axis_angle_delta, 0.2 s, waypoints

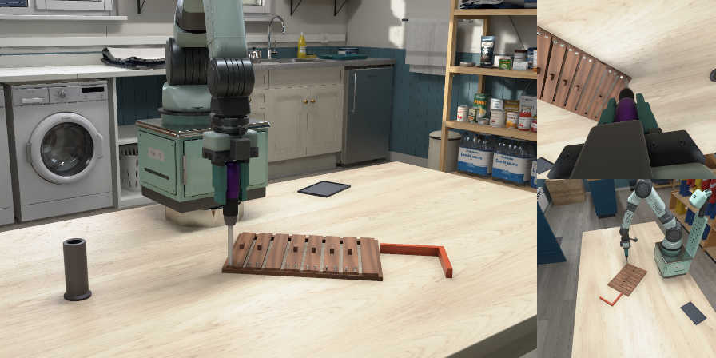R 344 -157 915, 0 0 -100, -7 -100 0, 35. Camera 1345 -839 1243, -77 59 -24, 61 79 1

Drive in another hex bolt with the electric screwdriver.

position: 0.0 0.1 -0.4; rotation: 0.55 0.83 0.03 0.2; gripper: 0.0
